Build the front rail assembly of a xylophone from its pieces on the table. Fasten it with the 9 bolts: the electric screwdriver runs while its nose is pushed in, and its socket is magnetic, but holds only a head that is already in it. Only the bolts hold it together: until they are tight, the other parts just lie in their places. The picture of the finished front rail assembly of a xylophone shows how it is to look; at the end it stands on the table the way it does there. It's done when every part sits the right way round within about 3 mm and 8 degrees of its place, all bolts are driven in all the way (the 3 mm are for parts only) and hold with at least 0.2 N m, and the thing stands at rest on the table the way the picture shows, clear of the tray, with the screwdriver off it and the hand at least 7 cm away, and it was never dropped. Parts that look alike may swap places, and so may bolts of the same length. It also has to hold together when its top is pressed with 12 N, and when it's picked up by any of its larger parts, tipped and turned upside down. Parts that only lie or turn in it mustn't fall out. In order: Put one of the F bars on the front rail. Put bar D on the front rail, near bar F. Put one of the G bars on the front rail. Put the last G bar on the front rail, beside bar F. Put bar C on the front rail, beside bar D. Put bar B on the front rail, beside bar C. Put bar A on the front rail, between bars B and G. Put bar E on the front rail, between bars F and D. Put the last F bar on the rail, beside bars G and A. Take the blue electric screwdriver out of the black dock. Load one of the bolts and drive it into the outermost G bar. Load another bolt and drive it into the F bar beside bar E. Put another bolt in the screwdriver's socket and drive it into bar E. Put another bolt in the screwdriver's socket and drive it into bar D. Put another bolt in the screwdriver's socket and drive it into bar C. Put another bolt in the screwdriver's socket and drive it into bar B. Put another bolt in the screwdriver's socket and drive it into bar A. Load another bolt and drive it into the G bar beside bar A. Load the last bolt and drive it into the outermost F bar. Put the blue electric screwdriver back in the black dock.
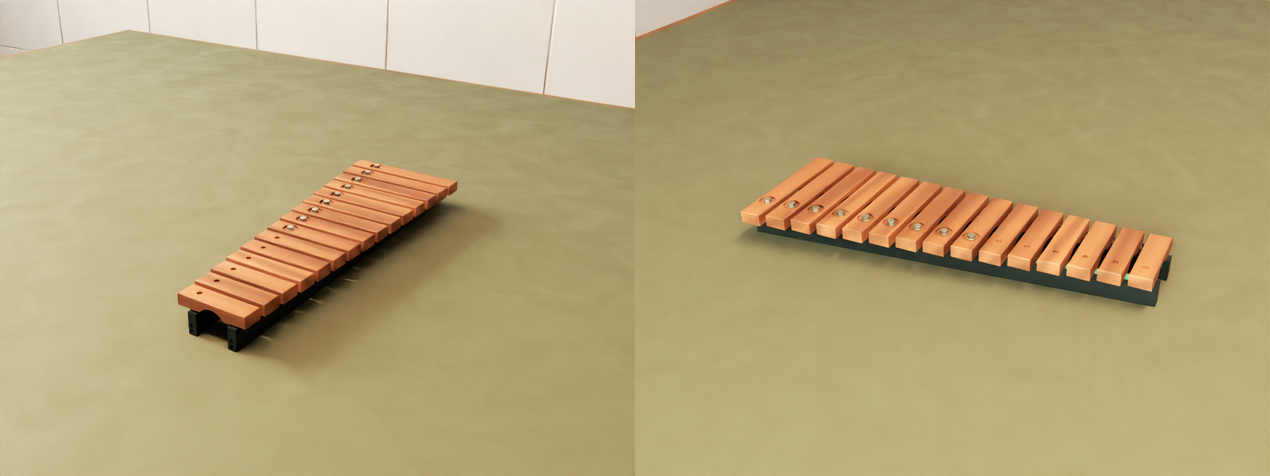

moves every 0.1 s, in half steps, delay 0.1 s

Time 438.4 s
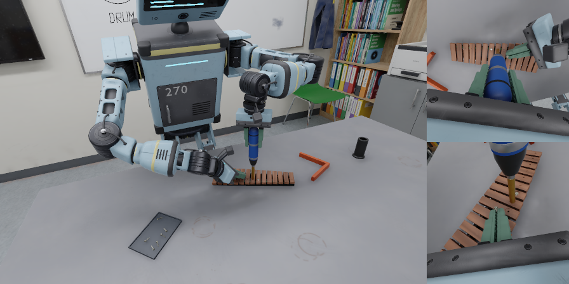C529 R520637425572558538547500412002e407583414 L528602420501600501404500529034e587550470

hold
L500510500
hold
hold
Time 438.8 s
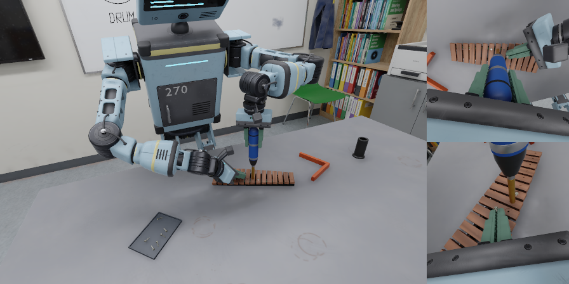C529 R520637425572558538547500412002e407583414 L528602420501600501404500529034e587550470

L501510498
hold
L500510500
hold
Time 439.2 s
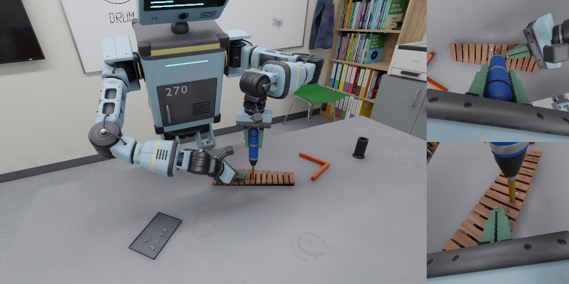C529 R520637425572558538547500412002e407583414 L528602420500600501404500529034e587550470

L502510501
hold
hold
L500510500
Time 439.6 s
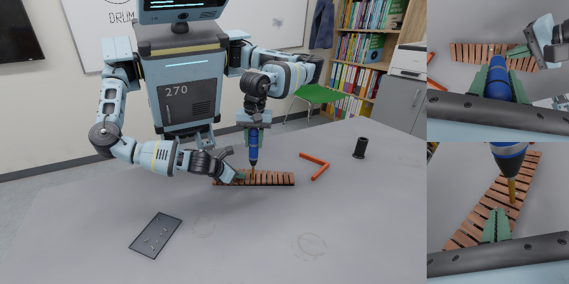C529 R520637425572558538547500412002e407583414 L528602421500600500404500529034e587550470

hold
L500510500
hold
hold
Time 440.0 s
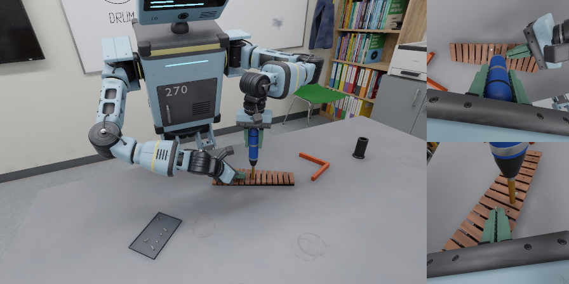C529 R520637425572558538547500412002e407583414 L528602421500600500404500529034e587550470

L500512500
hold
hold
hold
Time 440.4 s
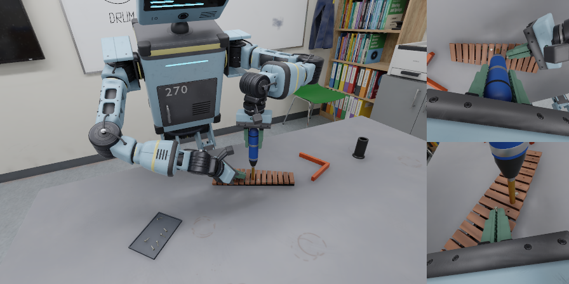C529 R520637425572558538547500412002e407583414 L528602421501600501404500529034e587550470

hold
hold
hold
hold
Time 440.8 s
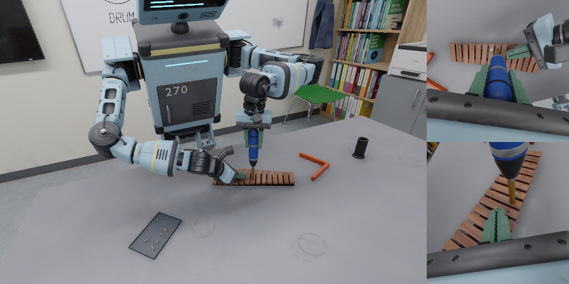C529 R520637425572558538547500412002e407583414 L528603421501600501404500529034e587550470

L501510498
hold
L500510500
hold
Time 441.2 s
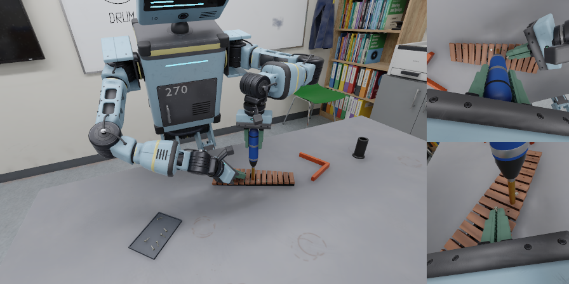C529 R520637425572558538547500412002e407583414 L528603420500600501404500528033e587550470

hold
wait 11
L500506500
L500502500
L500496500
